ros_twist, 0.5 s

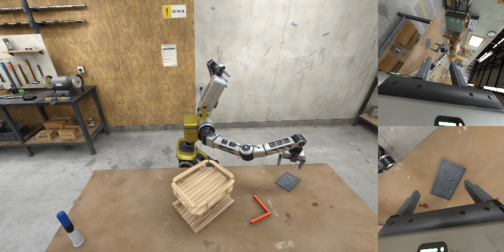R 549 -423 122, 3 9 -100, 95 -33 0, 110. L 248 203 514, 58 -69 -43, 28 -33 90, 44. Base. Camera -61 -1278 944, -2 86 -51, 100 0 -4

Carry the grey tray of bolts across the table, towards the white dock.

right_twist: {linear: {x: 0.011, y: -0.044, z: -0.085}, angular: {x: -0.14, y: 0.10, z: -0.99}}
right_gripper: {position: 0.110}
left_twist: {linear: {x: 0.000, y: 0.000, z: 0.000}, angular: {x: 0.00, y: 0.00, z: 0.00}}
left_gripper: {position: 0.044}
cmd_vel: {linear: {x: 0.000, y: 0.000}, angular: {z: 0.000}}
